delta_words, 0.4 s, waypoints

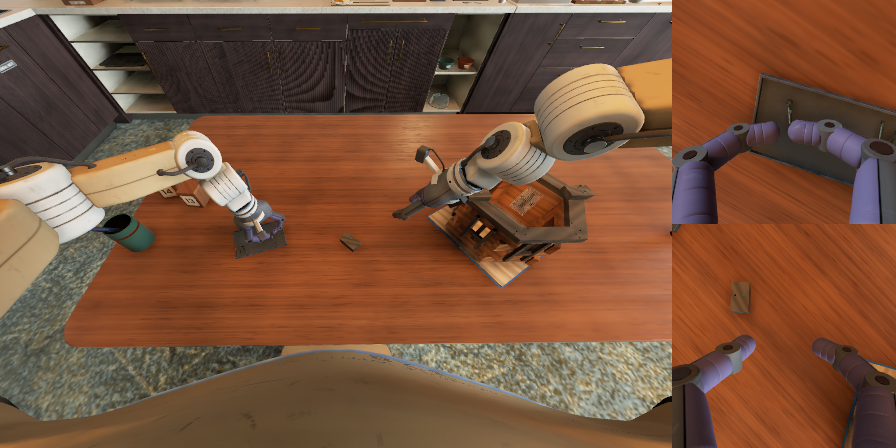R 163 404 331, -33 88 34, 71 -1 71, 48, tips 0 -32 146, 0 32 146. L -187 554 345, 16 98 11, -81 19 -55, 5, tips 0 11 130, 0 -11 131. Base. Head 0 55. Camera 587, 0 82 57, 100 0 0

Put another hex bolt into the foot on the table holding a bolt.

R right 0 tipaway 0 open 1t500500501i500500499 L right 2 down 32 near 2 tipnear 6 cw 1 tipleft 9 open 1t500500500i500500501 B500500500 E500500
